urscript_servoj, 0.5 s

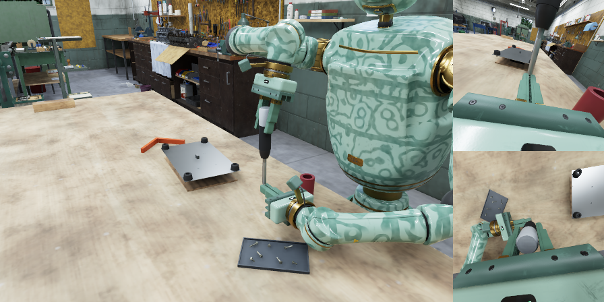R joints 113 13 -88 99 123 -112 122, 503 1 997, 26 0 -97, 0 -100 0, 31. L joints 41 27 -46 81 149 -65 102, 499 11 827, 0 -100 0, -100 0 0, 2. Torso joints 239. Base. Camera 958 655 1251, -44 -82 -37, -88 48 -2
servoj([1.9772, 0.2281, -1.5310, 1.7249, 2.1452, -1.9583, 2.1291]) # right
rq_move(183) # right
servoj([0.7142, 0.4711, -0.8021, 1.4102, 2.6060, -1.1419, 1.7851]) # left
rq_move(251) # left
set_torso([0.239])
set_base([0.000, 0.000, 0.0000])

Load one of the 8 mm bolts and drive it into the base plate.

servoj([1.9706, 0.2257, -1.5391, 1.7318, 2.1311, -1.9540, 2.1363]) # right
rq_move(254) # right
servoj([0.7144, 0.4711, -0.8001, 1.4119, 2.6105, -1.1433, 1.7845]) # left
rq_move(247) # left
set_base([0.000, 0.000, 0.0001])
